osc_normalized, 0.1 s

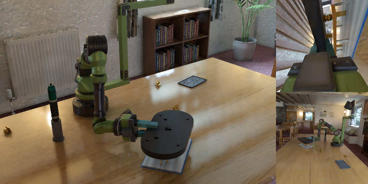R 454 30 91, 79 61 7, 6 4 -100, 28. Camera 1268 -612 718, -74 52 -42, 58 81 -2

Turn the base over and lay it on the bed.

[0.000, 0.000, 0.000, 0.000, 0.000, 0.000, 0.09]
